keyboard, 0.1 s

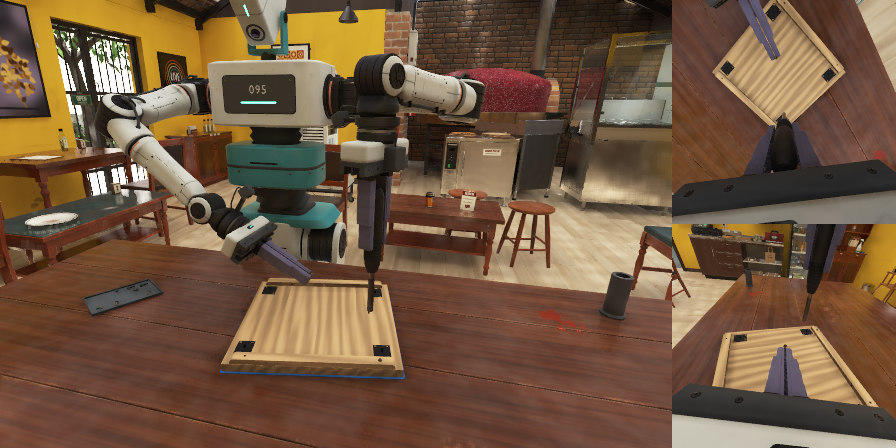R -62 340 689, 83 48 -29, -35 4 -93, 2. L 64 220 590, 0 100 0, 63 0 77, 30. Base. Camera 440, 0 31 95, 100 -1 0

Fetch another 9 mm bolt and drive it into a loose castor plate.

R> a6 r3 k1 q2 l1 x1 L> a5 w3 x30
